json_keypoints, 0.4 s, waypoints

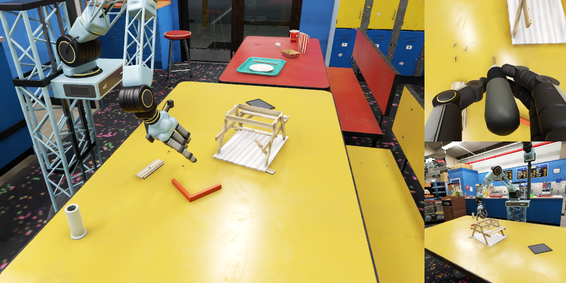R 541 -299 117, 29 46 -84, 89 -45 5, 22, tips 0 -21 175, 30 18 177, 0 24 178, -30 95 176. Base. Camera 826 -1326 729, -12 86 -49, 99 14 -1
{"arm": {"points": [506.3, -354.2, 217.3, 522.0, -289.2, 115.4, 559.2, -308.1, 117.7], "thumb": [0.0, -21.5, 175.1], "index": [30.3, 18.5, 176.8], "middle": [0.0, 23.5, 177.6], "ring": [-30.3, 94.6, 176.2]}, "base": [0.0, 0.0, 0.000]}

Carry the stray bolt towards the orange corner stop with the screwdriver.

{"arm": {"points": [504.5, -356.8, 217.3, 526.8, -295.5, 115.7, 550.6, -307.6, 117.1], "thumb": [0.0, 0.9, 165.1], "index": [30.3, -4.2, 167.2], "middle": [0.0, 7.0, 171.7]}, "base": [0.0, 0.1, 0.000]}
